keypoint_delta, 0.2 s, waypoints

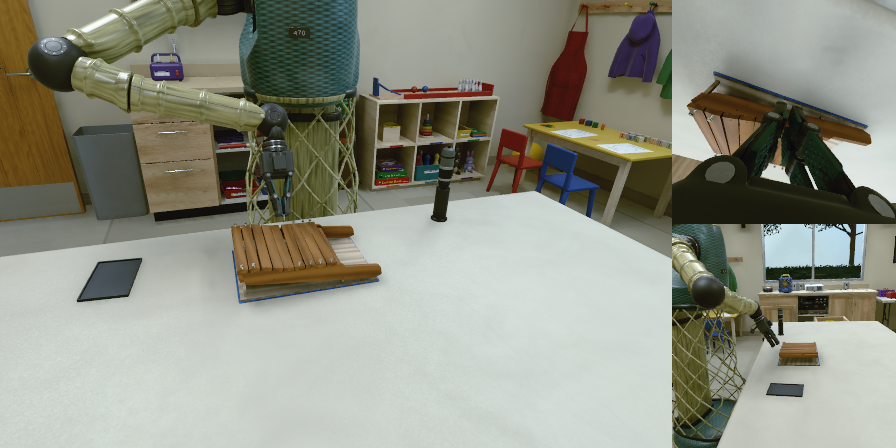R -130 433 943, 14 87 -48, 95 3 32, 6. Base. Camera 517, 1 45 89, 100 -2 0

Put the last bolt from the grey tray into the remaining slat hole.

R502501494505501501494500498 B500500500
